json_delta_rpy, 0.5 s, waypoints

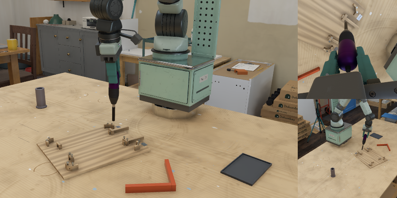R 374 -16 233, -18 -4 -98, -86 -47 18, 34. Camera 1094 614 485, -78 -53 -33, -57 82 2

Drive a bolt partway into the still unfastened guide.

{"arm": {"position": {"x": 11.6, "y": 43.1, "z": -4.1}, "rotation": {"roll": 7.4, "pitch": -7.2, "yaw": -0.9}, "grip": 0.00}}
